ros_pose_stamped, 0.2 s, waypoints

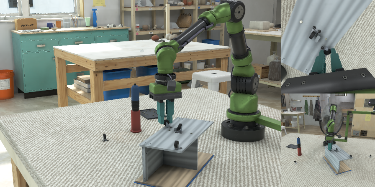R 412 76 152, 0 0 -100, 99 -16 0, 19. Camera 1087 1149 540, -46 -85 -23, -88 48 -2
pose: {position: {x: 0.4123, y: 0.0756, z: 0.1523}, orientation: {x: 0.762, y: 0.647, z: 0.002, w: 0.002}}
gripper: {position: 0.0188}

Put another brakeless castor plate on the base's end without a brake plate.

pose: {position: {x: 0.4131, y: 0.0761, z: 0.1603}, orientation: {x: 0.762, y: 0.647, z: 0.002, w: 0.001}}
gripper: {position: 0.0129}
